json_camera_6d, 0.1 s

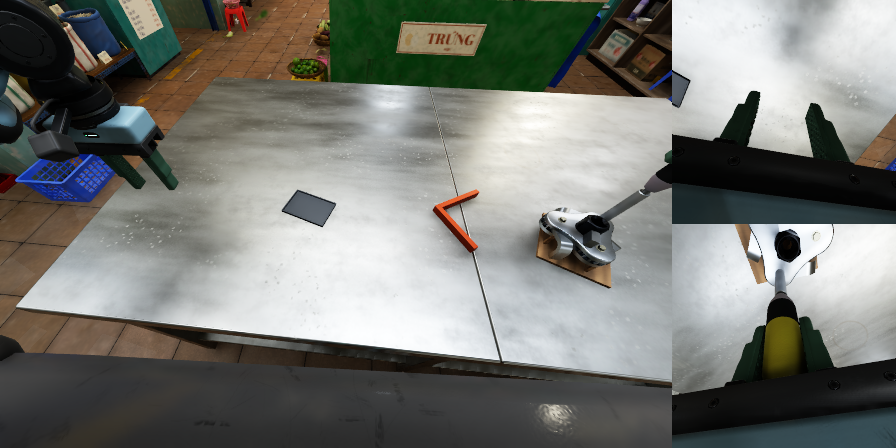R 561 -102 366, 10 45 89, -84 -45 32, 32. L -316 -74 404, 0 57 82, -100 -3 2, 49. Base. Camera 458, 0 -58 -82
{"right": {"position": [0.561, -0.102, 0.366], "rotation": [-0.537, 0.776, -0.331, -0.838, -0.445, 0.317], "gripper": 0.032}, "left": {"position": [-0.316, -0.074, 0.404], "rotation": [-0.039, 0.822, -0.567, -0.999, -0.033, 0.022], "gripper": 0.049}, "base": [0.000, 0.000, 0.000]}

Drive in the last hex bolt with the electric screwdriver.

{"right": {"position": [0.561, -0.099, 0.370], "rotation": [-0.540, 0.771, -0.338, -0.837, -0.451, 0.311], "gripper": 0.001}, "left": {"position": [-0.316, -0.075, 0.404], "rotation": [-0.039, 0.823, -0.567, -0.999, -0.032, 0.023], "gripper": 0.049}, "base": [0.000, 0.000, 0.000]}
